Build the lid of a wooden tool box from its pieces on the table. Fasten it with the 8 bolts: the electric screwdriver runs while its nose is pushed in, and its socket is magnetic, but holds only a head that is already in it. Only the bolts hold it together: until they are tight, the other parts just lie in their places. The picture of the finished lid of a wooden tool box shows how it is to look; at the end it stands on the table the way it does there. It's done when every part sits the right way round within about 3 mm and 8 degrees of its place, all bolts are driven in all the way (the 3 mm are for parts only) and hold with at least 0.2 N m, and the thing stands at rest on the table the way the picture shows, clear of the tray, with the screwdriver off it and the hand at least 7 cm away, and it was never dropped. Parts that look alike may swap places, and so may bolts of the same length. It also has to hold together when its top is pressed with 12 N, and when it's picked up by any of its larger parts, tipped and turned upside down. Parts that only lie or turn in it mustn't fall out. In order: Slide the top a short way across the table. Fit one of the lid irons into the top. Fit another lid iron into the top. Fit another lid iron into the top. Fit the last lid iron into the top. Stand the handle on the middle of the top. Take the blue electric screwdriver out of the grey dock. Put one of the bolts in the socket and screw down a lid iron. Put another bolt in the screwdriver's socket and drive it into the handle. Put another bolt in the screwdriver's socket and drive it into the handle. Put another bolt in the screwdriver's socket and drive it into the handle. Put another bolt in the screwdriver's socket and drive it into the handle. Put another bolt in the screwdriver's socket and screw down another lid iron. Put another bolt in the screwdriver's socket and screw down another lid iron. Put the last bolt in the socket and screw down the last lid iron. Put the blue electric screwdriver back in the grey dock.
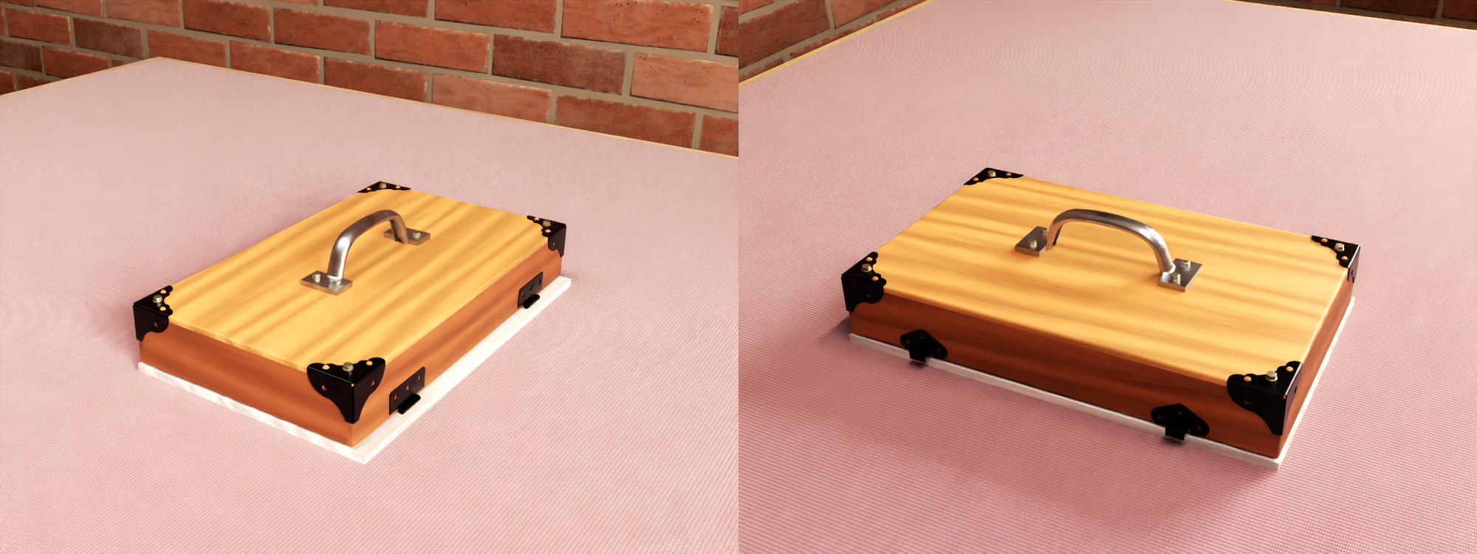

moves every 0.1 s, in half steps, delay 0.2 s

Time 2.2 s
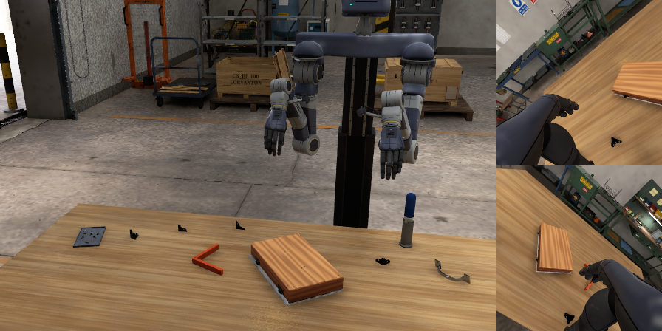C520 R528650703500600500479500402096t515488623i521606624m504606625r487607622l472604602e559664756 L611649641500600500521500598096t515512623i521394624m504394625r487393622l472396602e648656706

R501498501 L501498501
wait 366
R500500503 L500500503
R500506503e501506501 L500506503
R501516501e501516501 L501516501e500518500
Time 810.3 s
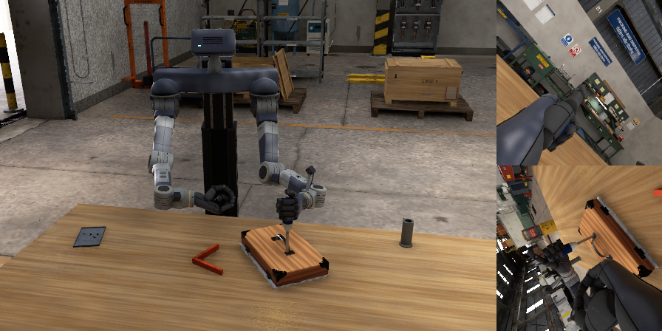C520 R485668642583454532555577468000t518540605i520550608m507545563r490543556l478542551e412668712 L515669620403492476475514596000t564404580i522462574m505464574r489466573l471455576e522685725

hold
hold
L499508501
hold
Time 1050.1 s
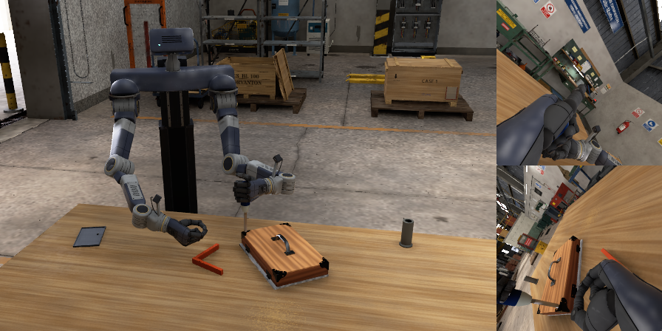C520 R461707650590510542537532413000t518540606i519550607m507545562r490543556l478542551e370675719 L480671664401495510509512599000t564404580i522465571m505466572r489468571l471455576e485683744

hold
hold
L500506500
hold
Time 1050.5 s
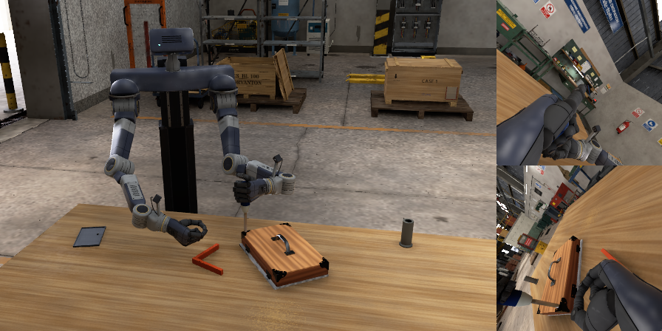C520 R461707650590510542537532413000t518540606i519550607m507545562r490543556l478542551e370675718 L480671664401495510509512599000t564404580i522465571m505466572r489468571l471455576e485683744

L501508501
hold
L500506503
hold
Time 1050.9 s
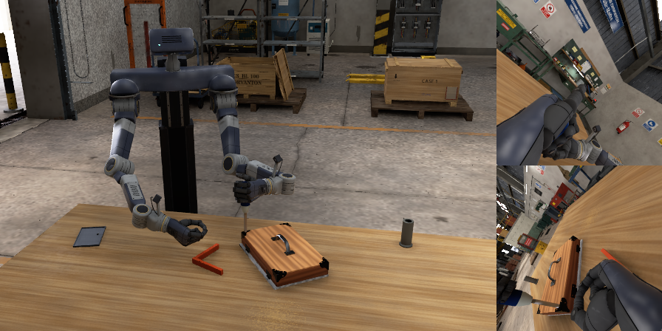C520 R461707650590510542537532413000t518540606i519550607m507545562r490543556l478542551e370675718 L480671664401495510509512599000t564404580i522465571m505466572r489468571l471455576e485683744

hold
hold
hold
hold
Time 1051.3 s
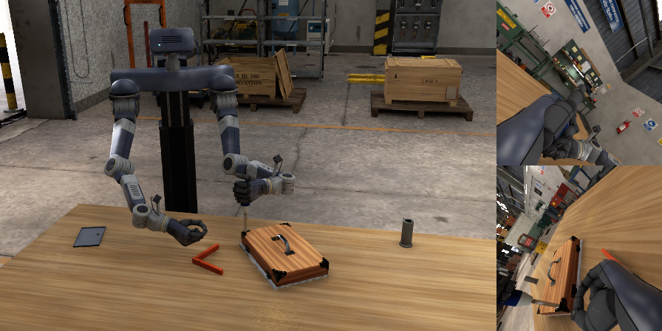C520 R461707650590510542537532413000t518540606i519550607m507545562r490543556l478542551e370675718 L480671664401495510509512599000t564404580i522465571m505466572r489468571l471455576e485683744

hold
hold
L501508501
hold
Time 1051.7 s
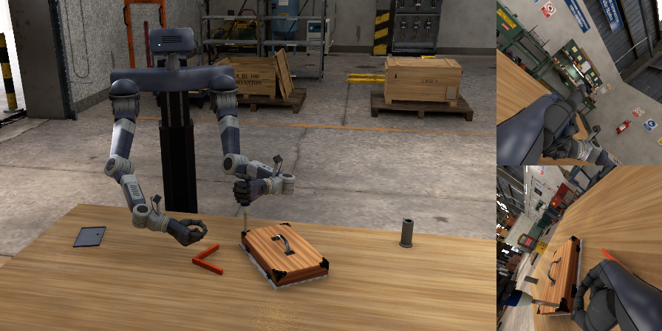C520 R461707650590510542537532413000t518540606i519550607m507545562r490543556l478542551e370675718 L480671664401495510509512599000t564404580i522465571m505466572r489468571l471455576e485683744

L499506501
hold
hold
L501506501
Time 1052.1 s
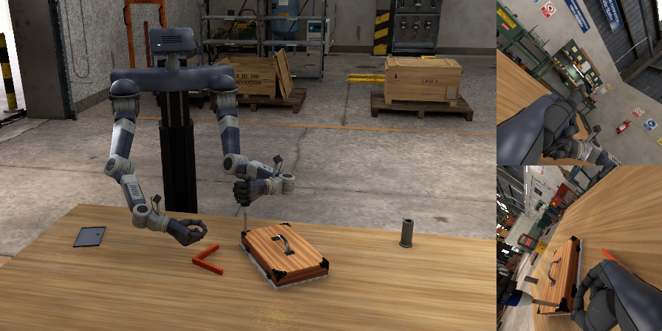C520 R461707650590510542537532413000t518540606i519550607m507545562r490543556l478542551e370675719 L480671664401495510509512599000t564404580i522465571m505466572r489468571l471455576e485683744

hold
hold
L500506503
hold
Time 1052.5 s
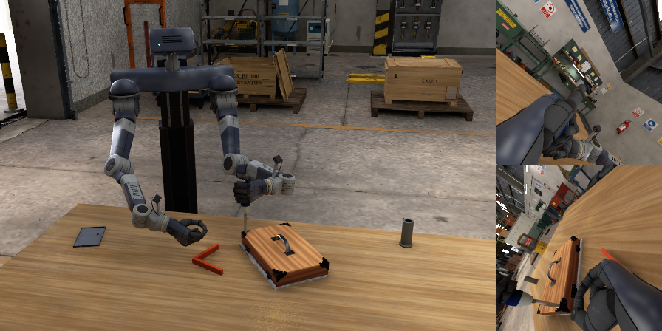C520 R461707650590510542537532413000t518540606i519550607m507545562r490543556l478542551e370675718 L480671664401495510509512599000t564404580i522465570m505466572r489468571l471455576e485683744

hold
hold
hold
hold
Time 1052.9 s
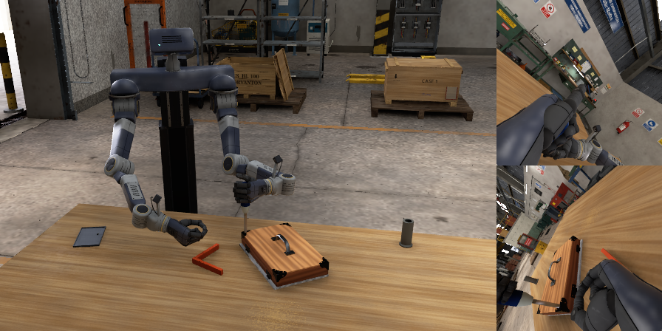C520 R461707650590510542537532413000t518540606i519550607m507545562r490543556l478542551e370675718 L480671664401495510509512599000t564404580i522465570m505466572r489468571l471455576e485683744

hold
hold
Lr500498492
L501506501
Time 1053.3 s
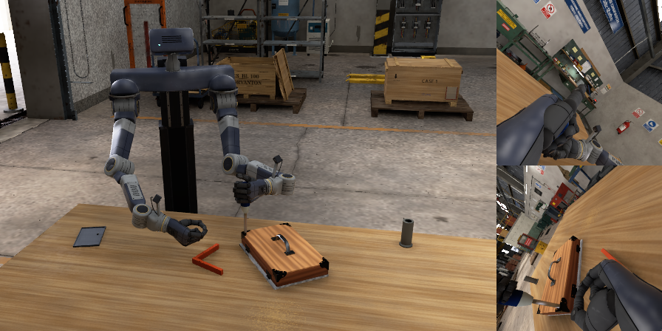C520 R461707650590510542537532413000t518540606i519550607m507545562r490543556l478542551e370675718 L480671664401495509508512599000t564404580i522465571m505466572r489468571l471455576e484683745

hold
hold
L499508501
hold
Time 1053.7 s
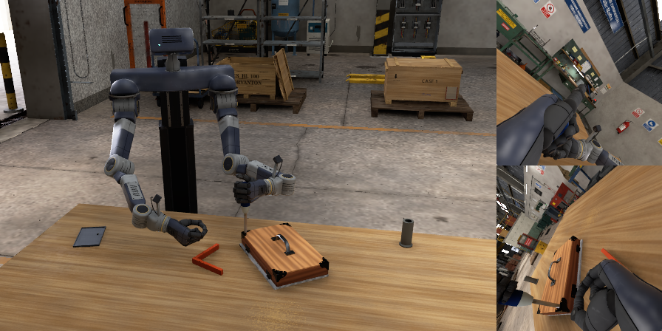C520 R461707650590510542537532413000t518540606i519550607m507545562r490543556l478542551e370675719 L480672664401495510509512599000t564404580i522465570m505466572r489468571l471455576e485683744

hold
L501506501
hold
hold
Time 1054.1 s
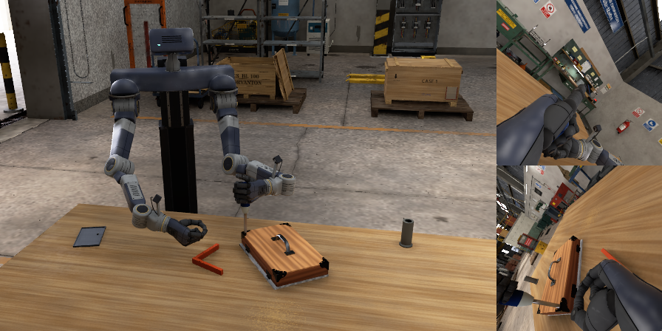C520 R461707650590510542537532413000t518540606i519550607m507545562r490543556l478542551e370675719 L480672664401495510509512599000t564404580i522465570m505466572r489468571l471455576e485683744

hold
hold
hold
hold
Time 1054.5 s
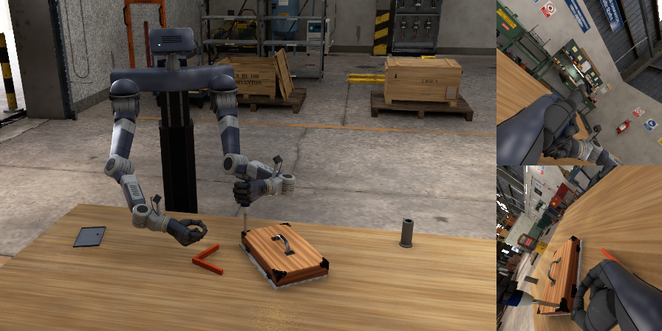C520 R461707650590510542537532413000t518540606i519550607m507545562r490543556l478542551e370675718 L480672664401495510509512599000t564404580i522465570m505466572r489468571l471455576e485683744

hold
hold
hold
hold
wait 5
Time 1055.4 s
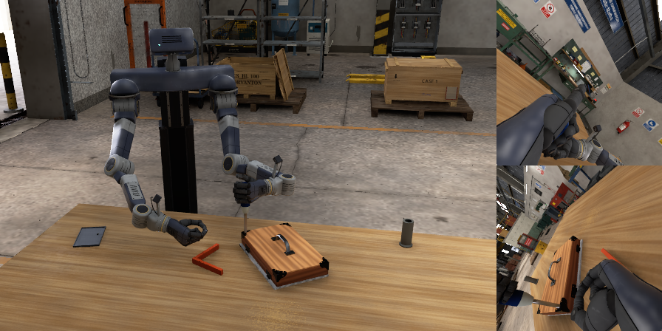C520 R461707650590510542537532413000t518540606i519550607m507545562r490543556l478542551e370675718 L480672664401495510509512599000t564404580i522465570m505466572r489468571l471455576e485683744

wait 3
L500500503
L501496501500498500500
L500494500500494500500i500498494
L500492497500490500500
L499490499500490500500
